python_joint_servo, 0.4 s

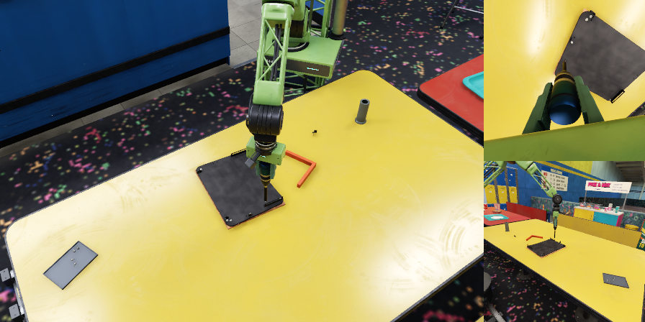R joints -10 44 91 1 46 11, 919 147 947, 0 1 -100, -3 -100 -1, 36. Torso joints 630. Base. Camera 1764 400 1971, -63 -25 -73, -34 94 -3
arm.servo_j([-0.168, 0.761, 1.583, 0.011, 0.795, 0.193])
arm.gripper.move(0.036)
torso.move(0.630)
base.move(0.000, 0.000, 0.000)

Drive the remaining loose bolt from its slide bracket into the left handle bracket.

arm.servo_j([-0.163, 0.756, 1.567, -0.003, 0.805, 0.273])
arm.gripper.move(0.000)
